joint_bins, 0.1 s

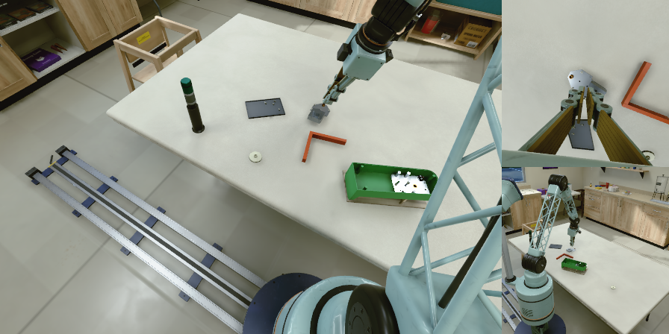R joints 8 30 120 31 21 59, 731 -39 100, 22 16 -96, -97 12 -20, 6. Torso joints 7. Base. Head 2 57. Camera 50 213 664, 55 2 -84, 4 -100 0

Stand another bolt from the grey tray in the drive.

134 132 125 138 136 133 10 128 128 128 128 128 128
